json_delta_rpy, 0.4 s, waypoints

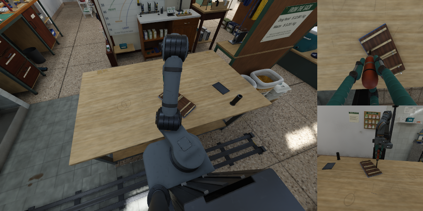R 555 -96 174, 1 0 -100, 64 -77 0, 33. Base. Camera 7 149 798, 54 -16 -83, -29 -96 0

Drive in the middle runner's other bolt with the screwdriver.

{"arm": {"position": {"x": -0.2, "y": 0.1, "z": -4.9}, "rotation": {"roll": 0.1, "pitch": 0.0, "yaw": 0.0}, "grip": 0.00}, "base": {"forward": 0.0, "left": -0.2, "turn_left": 0.0}}
